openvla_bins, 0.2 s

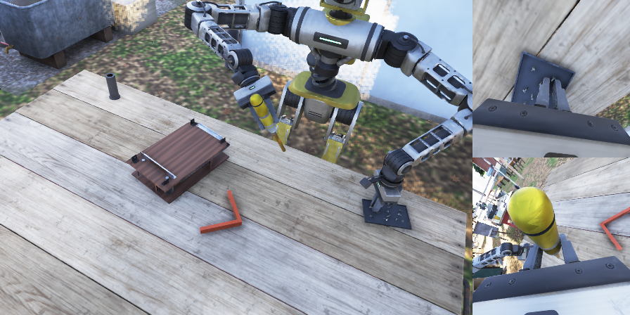R 92 -100 1000, 39 91 -15, -89 42 21, 34. L 465 162 1169, -6 71 70, 0 -70 72, 9. Base. Camera 921, 6 -71 -70

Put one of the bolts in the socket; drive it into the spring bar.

128 128 128 128 128 128 55 128 128 128 128 128 128 28 128 128 128
